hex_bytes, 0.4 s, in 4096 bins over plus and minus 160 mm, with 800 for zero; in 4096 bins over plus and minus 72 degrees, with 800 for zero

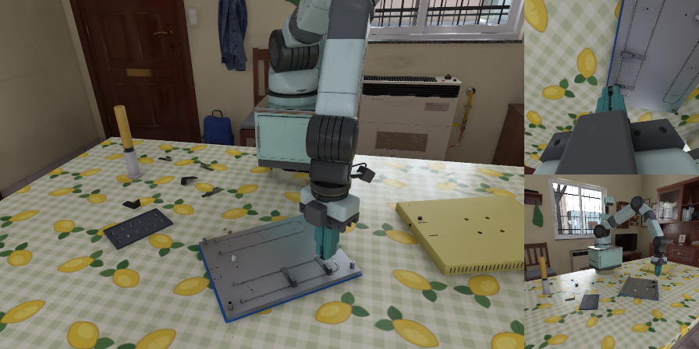R 105 428 507, 0 100 -1, -69 1 73, 7. Camera 1282, -2 46 89, 100 4 0

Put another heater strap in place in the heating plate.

806C1D7F37F9804488FFF
